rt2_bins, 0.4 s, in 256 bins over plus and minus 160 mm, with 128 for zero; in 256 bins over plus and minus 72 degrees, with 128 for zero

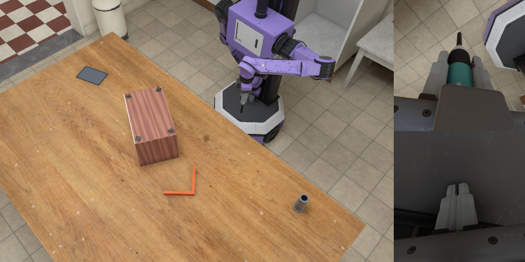R 0 9 267, -2 -1 -100, 40 -92 0, 3. L 429 252 823, 0 0 -100, -68 -73 0, 31. Base. Camera 1374 949 2122, -39 -43 -81, -74 67 0

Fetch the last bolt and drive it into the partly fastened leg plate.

0 127 128 136 128 128 128 240 128 128 128 128 128 128 255 128 128 128
